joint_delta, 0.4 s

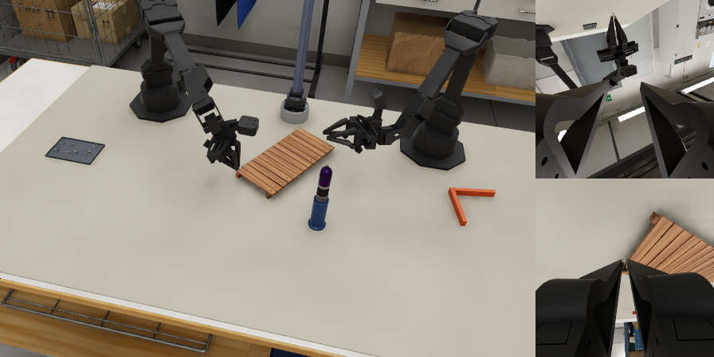R joints 39 23 87 23 58 120, 406 -98 93, -2 41 -91, -100 1 3, 6. L joints 35 0 141 138 59 10, 333 134 196, 34 -94 1, 91 33 26, 36. Camera 1261 138 887, -72 -12 -69, -21 98 4

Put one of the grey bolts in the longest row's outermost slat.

R537571444596429462496
